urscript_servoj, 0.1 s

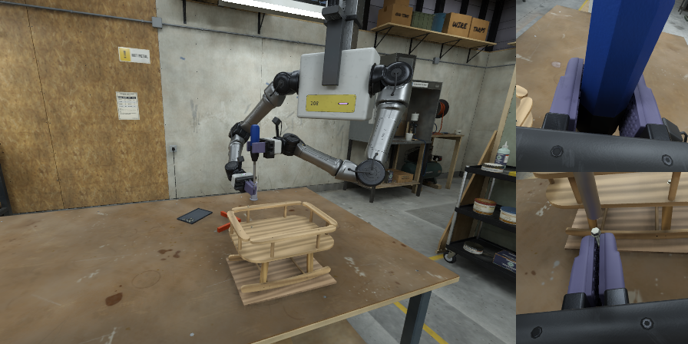R joints -4 49 -36 102 139 -29 69, 368 -198 198, 42 88 -22, 90 -43 0, 2. L joints 21 0 -75 106 -54 -56 -115, 387 -189 377, 88 -47 -1, -47 -88 0, 32. Torso joints 540. Base. Camera 1154 319 519, -82 -51 -25, -54 84 3
servoj([-0.0774, 0.8570, -0.6365, 1.7784, 2.4325, -0.5133, 1.2017]) # right
rq_move(249) # right
servoj([0.3585, -0.0036, -1.3075, 1.8583, -0.9402, -0.9823, -2.0120]) # left
rq_move(169) # left
set_torso([0.540])
set_base([0.000, 0.000, 0.0000])

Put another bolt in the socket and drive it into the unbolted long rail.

servoj([-0.0773, 0.8575, -0.6367, 1.7777, 2.4309, -0.5134, 1.2003]) # right
rq_move(242) # right
servoj([0.3587, -0.0043, -1.3071, 1.8588, -0.9392, -0.9828, -2.0131]) # left
rq_move(199) # left
set_base([0.000, 0.000, -0.0001])
